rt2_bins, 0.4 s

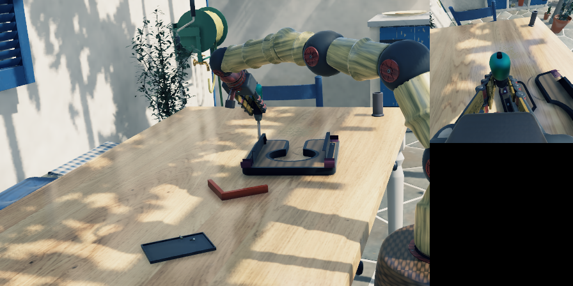R 651 -615 147, -9 -75 -66, -99 13 -1, 30. Base. Camera 21 1320 591, 36 -89 -26, -93 -36 -8

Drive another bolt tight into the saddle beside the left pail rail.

0 129 128 131 128 128 128 255 128 128 128
